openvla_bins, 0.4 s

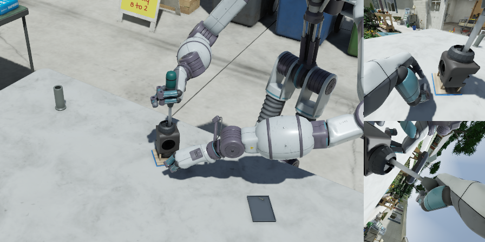R -112 -83 1486, -90 22 -36, 43 52 -74, 0, tips 48 75 129, 29 48 84, 8 47 83. L -13 157 1590, -32 36 88, 88 -24 42, 8, tips 24 -38 134, 26 -79 135, 9 -54 93. Base. Camera 1112, 5 -80 -60

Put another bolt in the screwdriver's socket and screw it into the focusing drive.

128 129 128 128 128 128 0 128 128 128 128 128 128 128 128 128 128 128 128 128 128 128 18 128 128 128 128 128 128 128 128 128 128 128 128
